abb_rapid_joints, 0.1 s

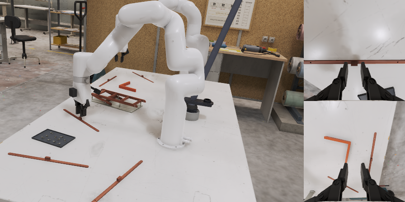R joints 47 2 -48 120 2 59 -89, 526 -332 200, -1 1 -100, 100 -5 -1, 30. L joints 47 20 -39 129 21 37 -130, 518 267 51, 0 0 -100, -84 54 0, 30. Camera -16 1429 593, 15 -93 -35, -97 -20 10
T_ROB_R: MoveAbsJ [47.3,1.9,-48.0,120.2,1.8,58.7,-88.6], vmax, fine, tool0;
T_ROB_R: g_MoveTo 29.9;
T_ROB_L: MoveAbsJ [47.0,20.2,-38.9,129.2,21.1,36.8,-130.0], vmax, fine, tool0;
T_ROB_L: g_MoveTo 30.0;

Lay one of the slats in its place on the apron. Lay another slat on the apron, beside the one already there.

T_ROB_R: MoveAbsJ [45.7,6.3,-48.5,119.0,5.7,57.1,-83.7], vmax, fine, tool0;
T_ROB_L: g_MoveTo 30.6;
